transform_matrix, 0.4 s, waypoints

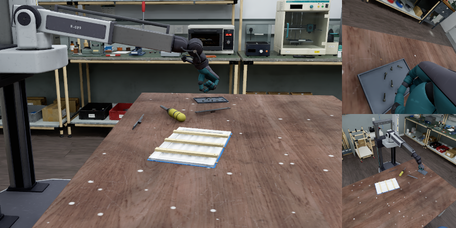R 804 104 801, -11 -16 -98, 74 65 -19, 0, tips 18 43 103, 20 54 103, 7 32 73, -8 29 65, -17 31 58. Base. Camera 800 -1617 1165, -9 96 -26, 100 9 0
matrix: -0.664 0.740 -0.107 0.804 0.746 0.646 -0.163 0.104 -0.052 -0.188 -0.981 0.801; gripper: 0.000; thumb: 0.018 0.043 0.103; index: 0.020 0.054 0.103; middle: 0.007 0.032 0.073; ring: -0.008 0.029 0.065; little: -0.017 0.031 0.058
base: 0.000 0.000 0.000

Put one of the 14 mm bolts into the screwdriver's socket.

matrix: -0.628 0.753 -0.195 0.767 0.778 0.610 -0.152 0.065 0.005 -0.247 -0.969 0.801; thumb: 0.018 0.045 0.101; index: 0.021 0.051 0.100; ring: -0.008 0.029 0.063; little: -0.016 0.031 0.058
